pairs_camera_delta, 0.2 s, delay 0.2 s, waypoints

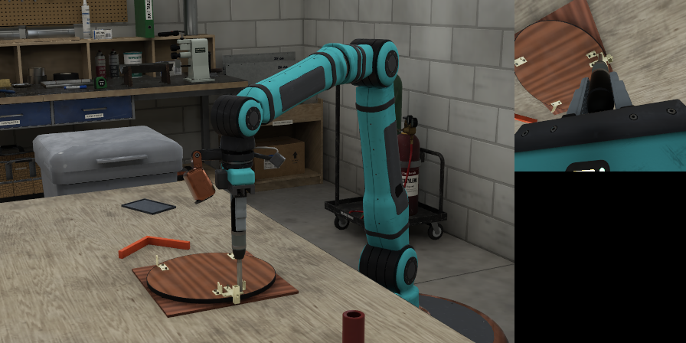R -39 106 1592, 1 97 23, 24 22 -95, 31. Camera 644, -2 -97 -23

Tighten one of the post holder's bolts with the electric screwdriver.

position x=+0 y=+4 z=+1 rotation rx=-0.3 ry=+0.9 rz=-0.1 grip=-10
